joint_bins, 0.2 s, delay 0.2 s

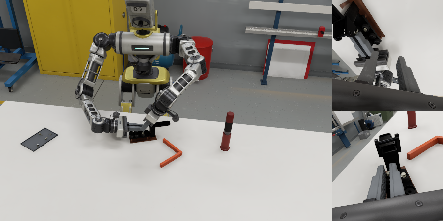R joints 38 19 -42 70 -63 72 -86, 461 19 57, -18 97 -17, 98 18 0, 8. L joints 96 14 -104 46 -47 82 95, 560 50 148, -19 -46 -87, 93 -37 0, 32. Torso joints 325. Base. Camera 1684 150 1055, -81 -1 -59, -3 100 2

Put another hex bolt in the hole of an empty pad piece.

128 129 128 128 128 128 128 0 128 128 128 128 128 128 128 74 128 128 128 128
